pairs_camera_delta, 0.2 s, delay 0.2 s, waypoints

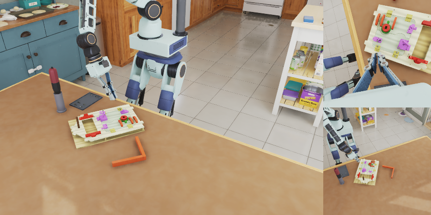R -236 -58 1352, 34 86 38, -53 51 -67, 6. Base. Camera 773, 0 -84 -54

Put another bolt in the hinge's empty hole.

position x=+12 y=+14 z=+0 rotation rx=-1.8 ry=-10.4 rz=-2.9 grip=-2 | base forward=+0 left=+0 turn_left=+0.0
